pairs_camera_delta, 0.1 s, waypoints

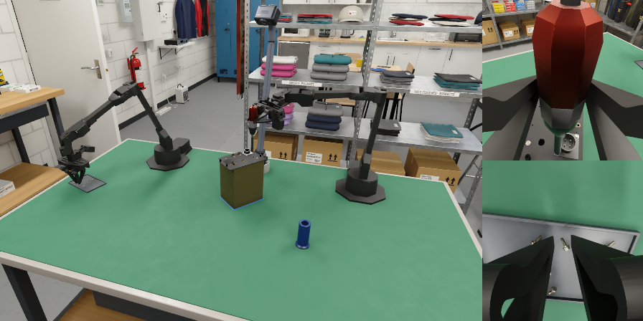R -721 91 1402, 1 88 47, -92 -18 35, 14. L 46 -155 1229, -74 55 -39, -63 -36 69, 33. Camera 1507, 0 -89 -45

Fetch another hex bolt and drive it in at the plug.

R: position x=+0 y=+0 z=+0 rotation rx=-0.1 ry=+0.0 rz=+0.1 | L: position x=+1 y=+3 z=+0 rotation rx=-0.1 ry=+0.2 rz=+0.1 grip=-10
